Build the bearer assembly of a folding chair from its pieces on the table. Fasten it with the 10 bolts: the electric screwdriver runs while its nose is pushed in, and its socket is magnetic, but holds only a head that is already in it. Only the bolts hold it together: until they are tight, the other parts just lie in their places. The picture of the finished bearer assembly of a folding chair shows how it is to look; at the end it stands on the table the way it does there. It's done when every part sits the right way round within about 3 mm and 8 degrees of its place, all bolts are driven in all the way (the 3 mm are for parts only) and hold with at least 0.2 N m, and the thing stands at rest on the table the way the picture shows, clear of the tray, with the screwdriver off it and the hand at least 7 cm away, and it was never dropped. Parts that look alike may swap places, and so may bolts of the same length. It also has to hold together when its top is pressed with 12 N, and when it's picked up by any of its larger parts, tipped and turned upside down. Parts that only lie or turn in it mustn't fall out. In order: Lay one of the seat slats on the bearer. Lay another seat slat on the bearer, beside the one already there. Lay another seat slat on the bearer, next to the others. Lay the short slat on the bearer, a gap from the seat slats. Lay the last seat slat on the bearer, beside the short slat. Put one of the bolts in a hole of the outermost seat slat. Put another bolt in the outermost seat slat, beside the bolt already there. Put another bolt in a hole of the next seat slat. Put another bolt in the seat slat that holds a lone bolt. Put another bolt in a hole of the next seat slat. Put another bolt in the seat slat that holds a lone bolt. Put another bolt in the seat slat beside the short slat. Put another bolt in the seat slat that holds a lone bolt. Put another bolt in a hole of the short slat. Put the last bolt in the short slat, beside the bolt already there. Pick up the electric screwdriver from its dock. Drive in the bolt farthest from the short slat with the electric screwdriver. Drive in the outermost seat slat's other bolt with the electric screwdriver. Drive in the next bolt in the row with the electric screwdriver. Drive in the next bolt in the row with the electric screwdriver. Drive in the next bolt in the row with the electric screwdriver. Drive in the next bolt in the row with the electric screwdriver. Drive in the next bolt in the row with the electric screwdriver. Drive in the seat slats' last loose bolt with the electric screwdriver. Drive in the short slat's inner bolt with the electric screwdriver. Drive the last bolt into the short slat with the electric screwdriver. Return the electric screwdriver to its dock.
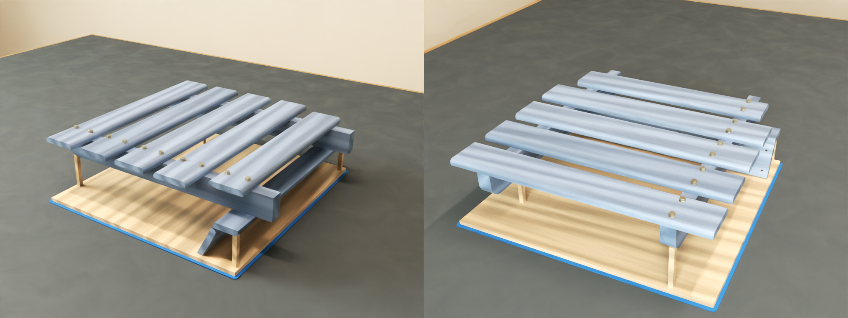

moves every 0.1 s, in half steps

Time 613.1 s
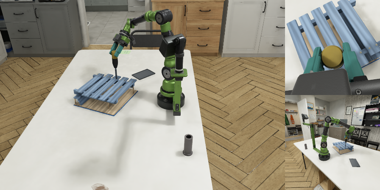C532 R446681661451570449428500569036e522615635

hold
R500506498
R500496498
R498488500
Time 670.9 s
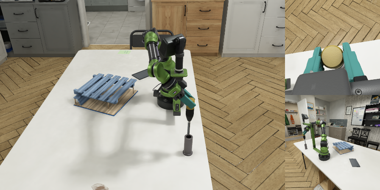C532 R548676511570571496494500400036e505627591

R504536499
R498538500
R496544499
R498550498
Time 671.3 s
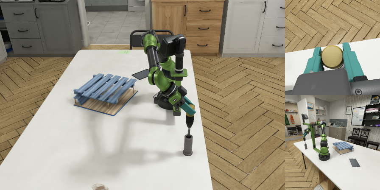C532 R548686511570571496494500400036e503629590

R500552498
R500552498
R498544500
R500536502
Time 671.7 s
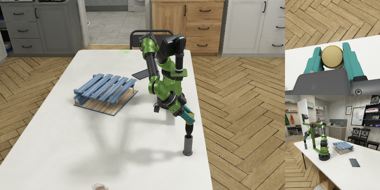C532 R548696511570571496494500400036e500631587

R500526500
R500518502
R498512500
R498508500
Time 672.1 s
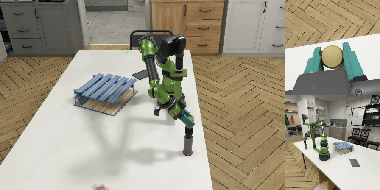C532 R548700511570571495494500400036e499633586

hold
R500500500
R500500500
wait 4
R500500500500500498520
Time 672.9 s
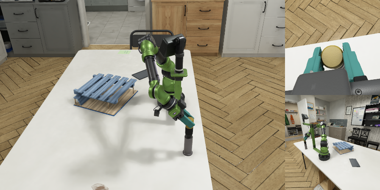C532 R548701511570571495494500400036e499633586

hold
hold
hold
hold
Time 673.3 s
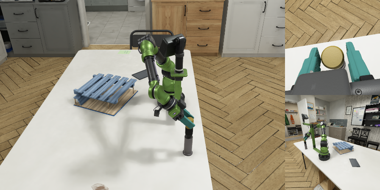C532 R548701511571571495494500400055e499633586

hold
R498500500
R494496501
R488492502
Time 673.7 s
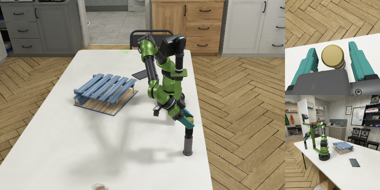C532 R547700511571571495494500400056e498633586

R482482502
R476474501
R468468503
R464466504
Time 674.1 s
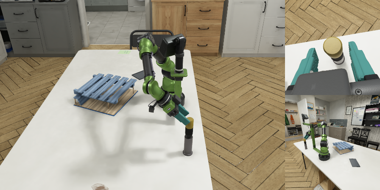C532 R541694512570571495494500400056e498632588

R466466503
R472472504
R480480502
R489488498
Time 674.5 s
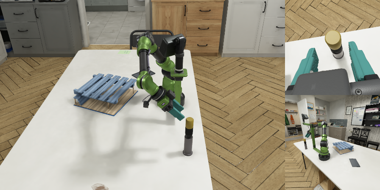C532 R536689512571571495494500400056e497631591

hold
R498500500
hold
hold
